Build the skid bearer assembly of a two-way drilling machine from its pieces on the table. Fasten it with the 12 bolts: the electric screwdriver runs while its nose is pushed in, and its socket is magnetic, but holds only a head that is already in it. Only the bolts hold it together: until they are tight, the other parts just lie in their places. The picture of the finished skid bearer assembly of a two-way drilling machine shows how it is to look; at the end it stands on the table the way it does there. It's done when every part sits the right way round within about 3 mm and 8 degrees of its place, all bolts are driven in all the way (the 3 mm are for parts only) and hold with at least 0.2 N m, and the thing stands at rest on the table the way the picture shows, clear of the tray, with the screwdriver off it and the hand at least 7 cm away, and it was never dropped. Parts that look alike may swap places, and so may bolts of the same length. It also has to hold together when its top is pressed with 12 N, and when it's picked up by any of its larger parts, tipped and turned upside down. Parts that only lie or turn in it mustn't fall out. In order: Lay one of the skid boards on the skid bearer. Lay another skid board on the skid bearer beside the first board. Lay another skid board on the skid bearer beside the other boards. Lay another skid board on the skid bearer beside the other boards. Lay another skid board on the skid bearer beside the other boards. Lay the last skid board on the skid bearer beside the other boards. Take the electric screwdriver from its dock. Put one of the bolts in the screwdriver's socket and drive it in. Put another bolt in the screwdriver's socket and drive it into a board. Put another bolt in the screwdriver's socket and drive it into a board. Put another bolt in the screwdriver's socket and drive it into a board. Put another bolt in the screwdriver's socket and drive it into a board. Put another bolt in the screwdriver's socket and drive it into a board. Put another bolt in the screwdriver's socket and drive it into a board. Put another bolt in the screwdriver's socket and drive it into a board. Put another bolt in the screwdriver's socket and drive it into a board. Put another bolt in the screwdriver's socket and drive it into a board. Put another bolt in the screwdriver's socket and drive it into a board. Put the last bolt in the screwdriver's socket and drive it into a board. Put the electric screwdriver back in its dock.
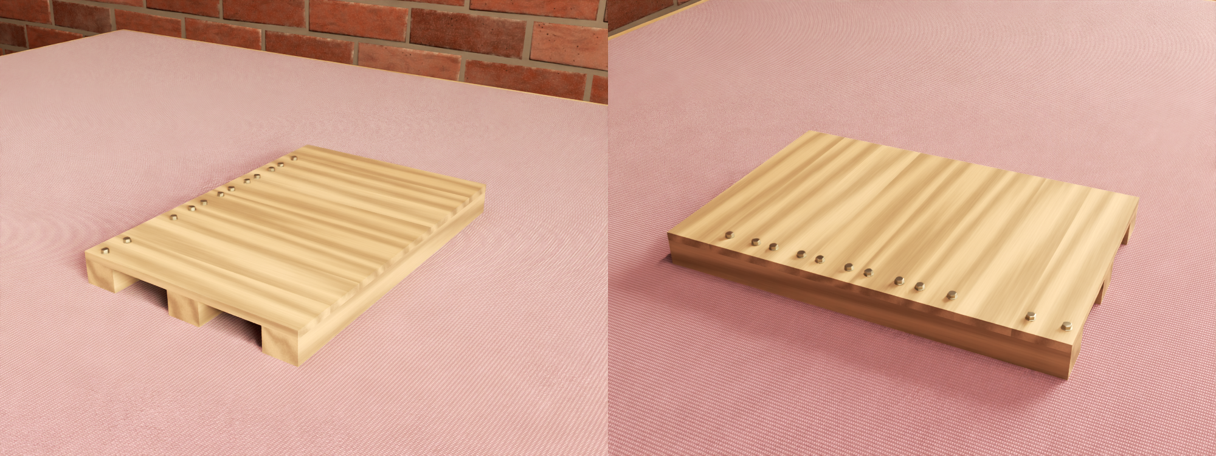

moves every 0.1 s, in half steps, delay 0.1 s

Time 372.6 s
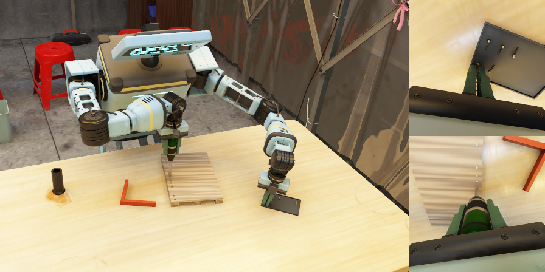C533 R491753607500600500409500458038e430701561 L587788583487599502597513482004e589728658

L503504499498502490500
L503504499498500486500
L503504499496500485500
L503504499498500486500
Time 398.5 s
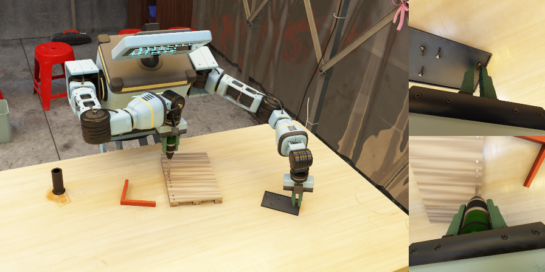C533 R490753611500600500410500457038e431699561 L618788584512599497598488483004e590725659

hold
hold
R500506500 L498502499
L497502501
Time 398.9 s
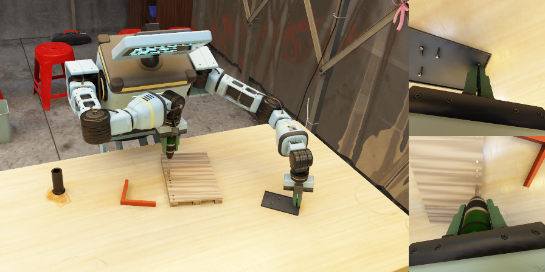C533 R490753611500600500410500457038e431699561 L618788584512599497598488483004e590725659

R500508500 L495502502
hold
L497504501501500507497
L500504500502500514503
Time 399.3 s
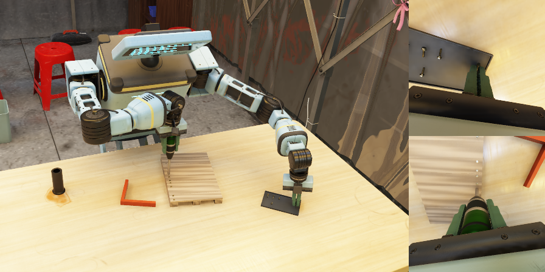C533 R490753611500600500410500457038e431699561 L617788585512599497598488483004e590725660

L500506500504500515500
R500508500 L501506498502500514500
L501506498502500510500
hold
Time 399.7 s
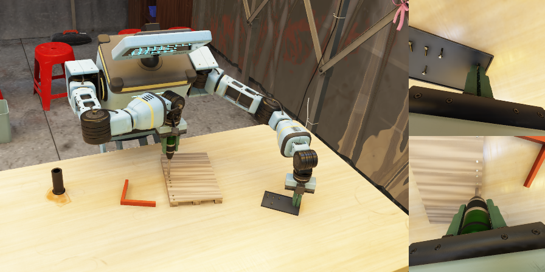C533 R490753611500600500410500457038e431700561 L617789585500600499598499482003e588725656

hold
L500504500500500500495
hold
hold
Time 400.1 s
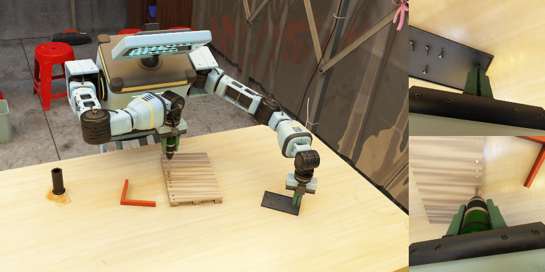C533 R490753611500600500410500457038e431700561 L617789585500600500598500482003e588725655

hold
R501506498
hold
hold
